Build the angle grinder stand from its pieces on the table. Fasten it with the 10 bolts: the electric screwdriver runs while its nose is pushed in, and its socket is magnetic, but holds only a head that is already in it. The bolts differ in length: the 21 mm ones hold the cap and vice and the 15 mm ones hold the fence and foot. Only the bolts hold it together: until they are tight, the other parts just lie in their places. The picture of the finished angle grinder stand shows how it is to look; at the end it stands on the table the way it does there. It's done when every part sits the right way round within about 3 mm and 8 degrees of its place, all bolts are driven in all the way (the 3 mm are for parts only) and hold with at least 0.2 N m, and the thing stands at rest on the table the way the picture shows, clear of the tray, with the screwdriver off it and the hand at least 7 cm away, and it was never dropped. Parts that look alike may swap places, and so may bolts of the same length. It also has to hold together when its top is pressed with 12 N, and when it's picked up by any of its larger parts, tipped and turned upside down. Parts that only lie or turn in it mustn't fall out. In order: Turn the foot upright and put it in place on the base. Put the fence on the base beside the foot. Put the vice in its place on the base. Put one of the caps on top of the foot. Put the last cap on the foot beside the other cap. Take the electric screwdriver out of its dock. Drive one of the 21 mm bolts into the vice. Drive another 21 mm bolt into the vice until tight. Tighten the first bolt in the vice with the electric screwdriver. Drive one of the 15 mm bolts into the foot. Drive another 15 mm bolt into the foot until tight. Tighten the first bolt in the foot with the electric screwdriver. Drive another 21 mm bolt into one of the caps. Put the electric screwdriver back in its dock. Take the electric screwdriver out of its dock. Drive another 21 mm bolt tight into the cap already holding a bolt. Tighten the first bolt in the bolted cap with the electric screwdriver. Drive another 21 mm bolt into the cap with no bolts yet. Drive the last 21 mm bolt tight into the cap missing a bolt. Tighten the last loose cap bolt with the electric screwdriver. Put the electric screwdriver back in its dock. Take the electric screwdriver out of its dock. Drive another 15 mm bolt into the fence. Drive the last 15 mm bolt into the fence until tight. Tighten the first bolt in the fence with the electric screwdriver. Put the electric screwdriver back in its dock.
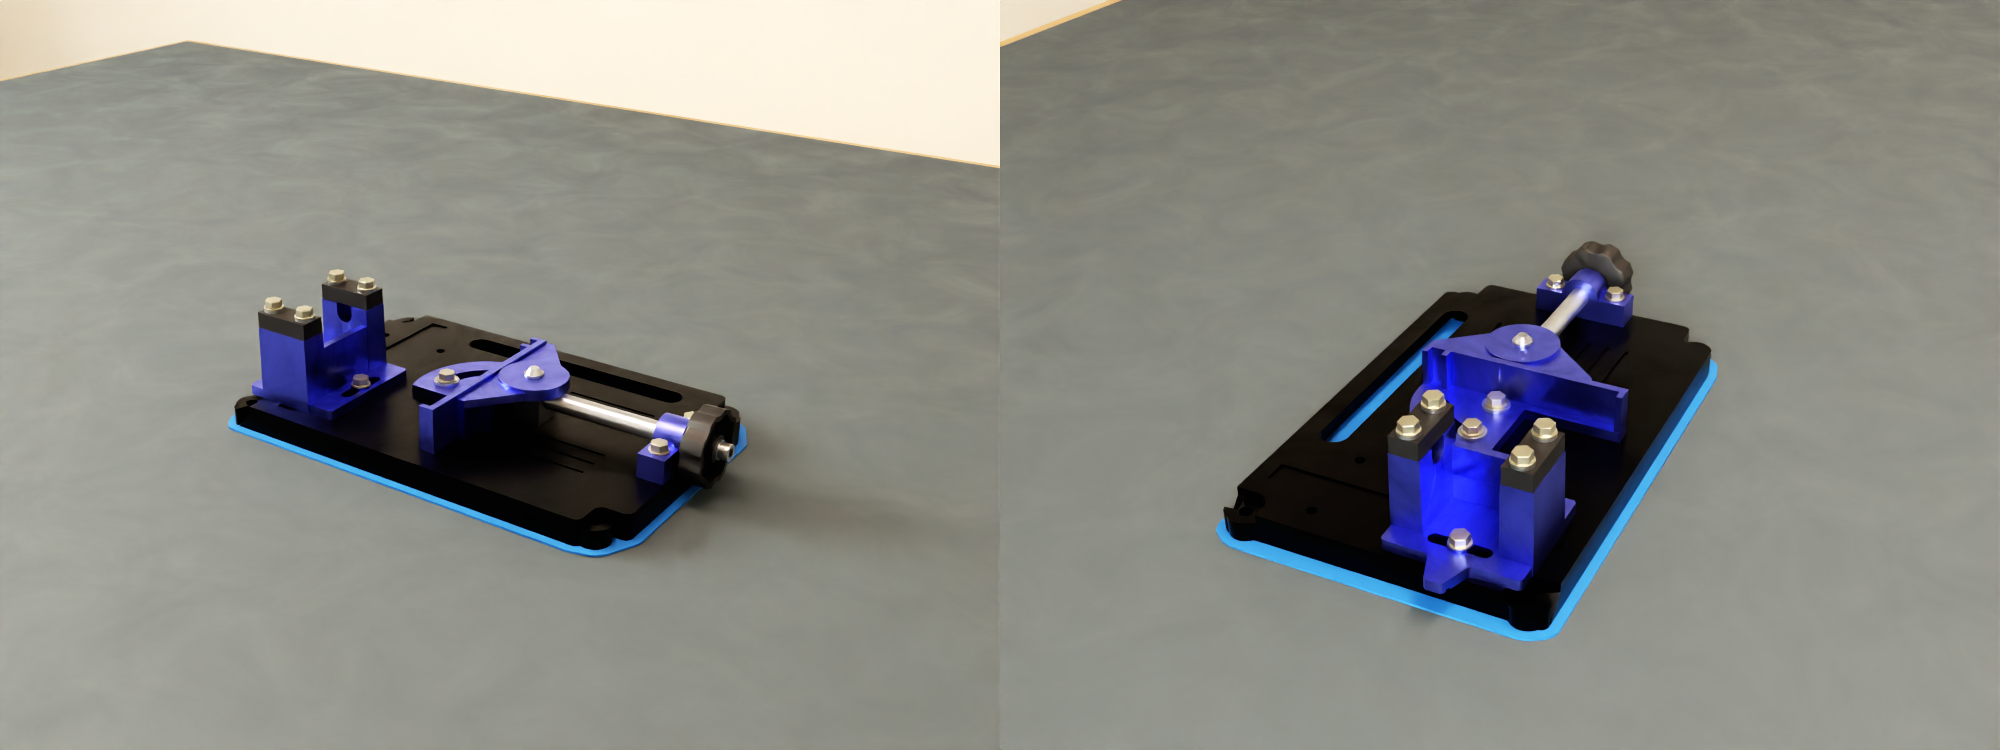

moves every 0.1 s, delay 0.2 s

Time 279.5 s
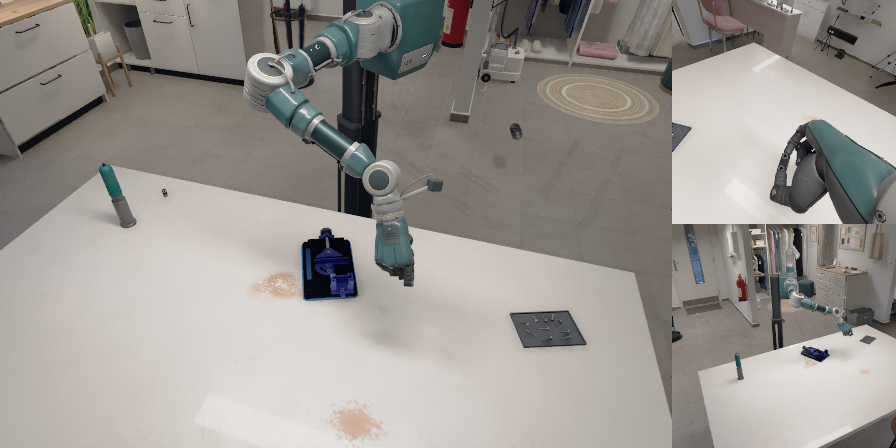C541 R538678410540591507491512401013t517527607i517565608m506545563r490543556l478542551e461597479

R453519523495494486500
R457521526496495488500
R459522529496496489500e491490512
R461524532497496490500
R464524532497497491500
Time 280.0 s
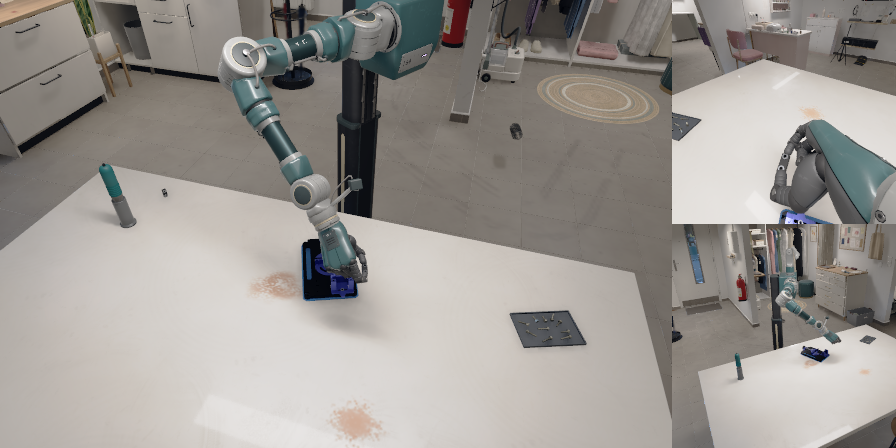C541 R515688422560580506504505400013t517527607i517565608m506545563r490543556l478542551e449593493

R471523530498497493500
R478519524498498495500t500505497
R488519515
R496521507500499499500
R501519502
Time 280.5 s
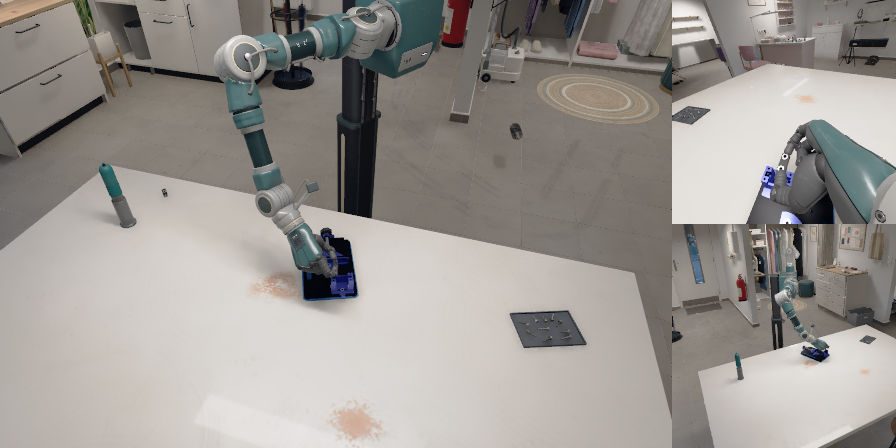C541 R501698435568573506508500400013t517527607i517565608m506545563r490543556l478542551e450593492

R501515501
R501508501
hold
hold
R500499502
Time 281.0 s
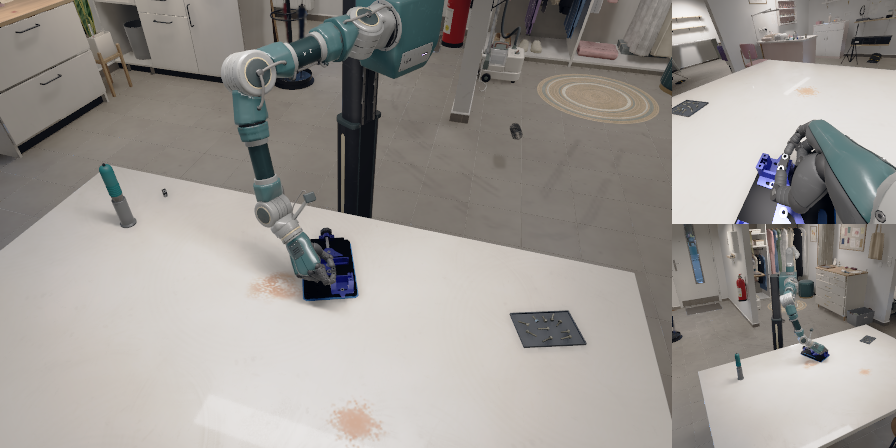C541 R501705435568573506508501400013t517527607i517565608m506545563r490543556l478542551e455596486

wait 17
Ri501493498
hold
hold
Ri501493497
hold
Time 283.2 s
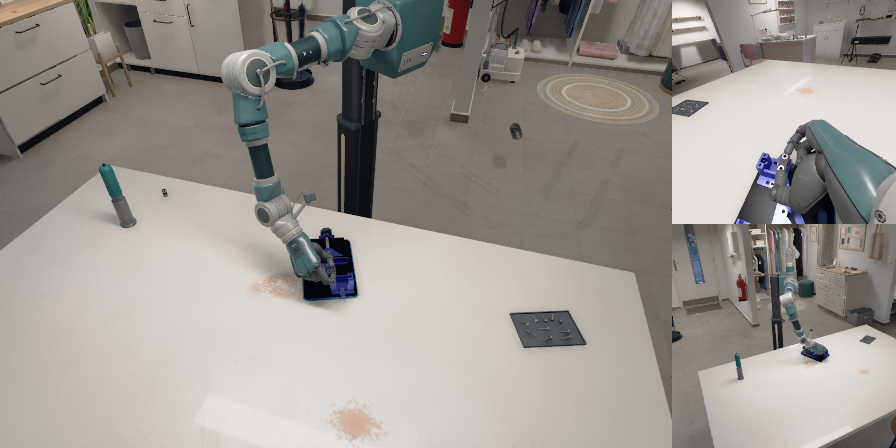C541 R501705435568573506508501400013t517527607i517565608m506545563r490543556l478542551e455596486

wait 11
R501499500
R500500497
R500501495
R500501494500501500500
R500501493
R500501493
R499501493
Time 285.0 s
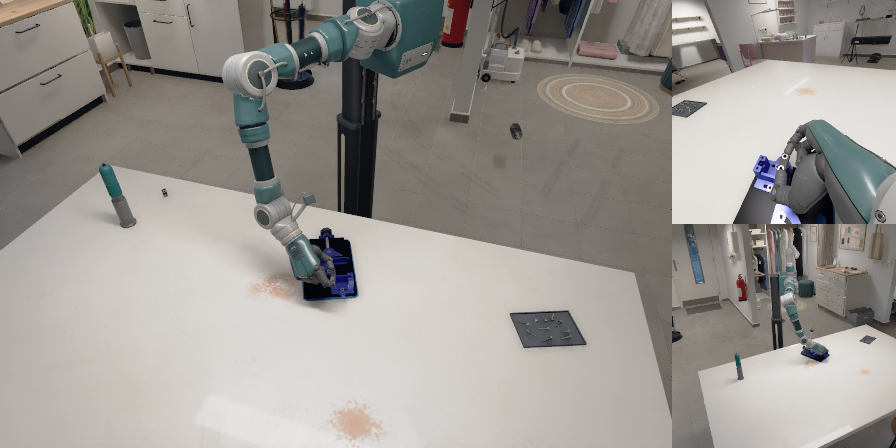C541 R501705432568573506508501400013t517527607i517565608m506545563r490543556l478542551e456597485

R499500493
R499500494500501500500
R500501497
R501502500
hold
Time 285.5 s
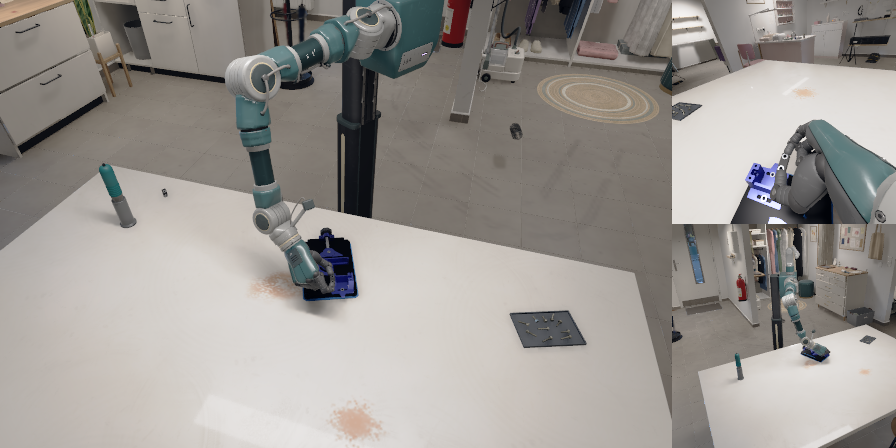C541 R500706428568573505507501400013t517527607i517565608m506545563r490543556l478542551e458598483

hold
hold
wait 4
R500500501
R500501501
R501502502
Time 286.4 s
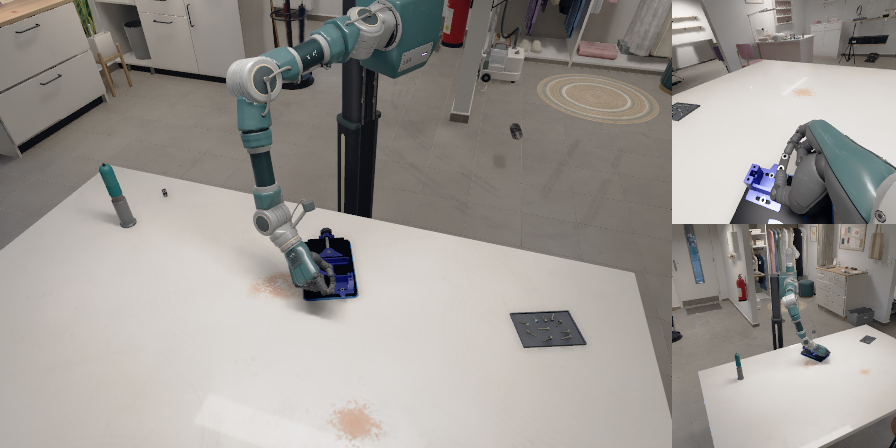C541 R501707428568573505507501400013t517527607i517565608m506545563r490543556l478542551e458599483

R501502502
R501501501
R500501500
R500499501
hold
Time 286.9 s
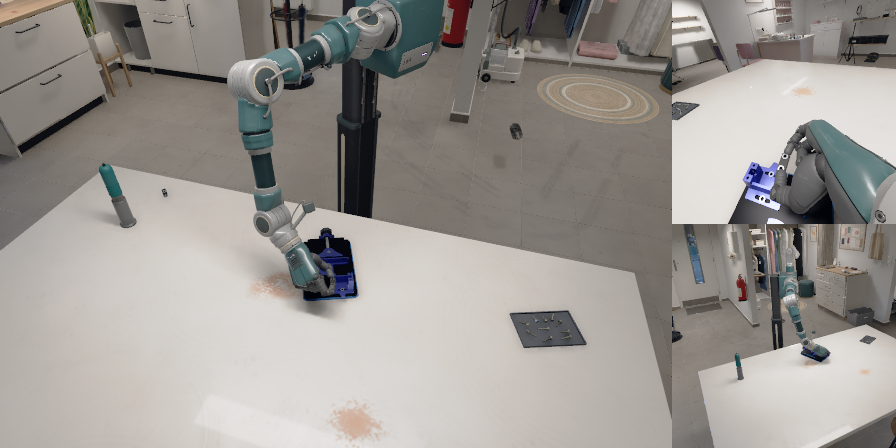C541 R500708428568573505507501400013t518527607i517565608m506545563r490543556l478542551e459600482

hold
hold
hold
hold
R501499501
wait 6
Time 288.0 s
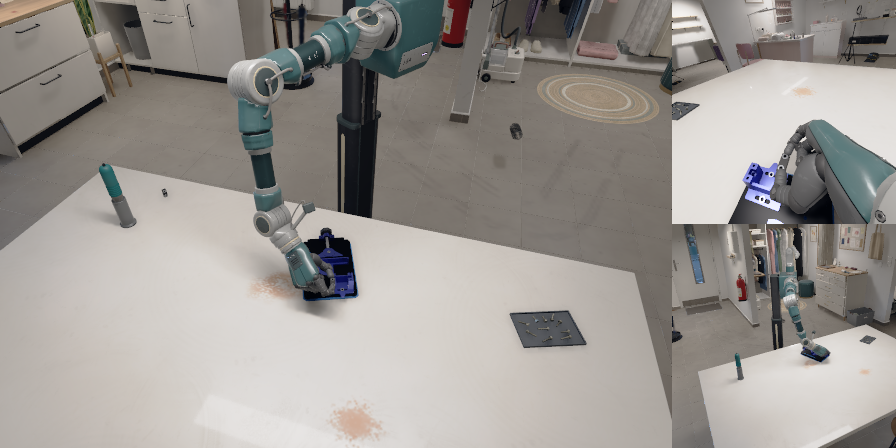C541 R501708428568573505507501400012t518528607i517565608m506545563r489543556l479542551e459599482

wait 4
Rt499504498
hold
hold
Rt499504497
hold
hold
hold
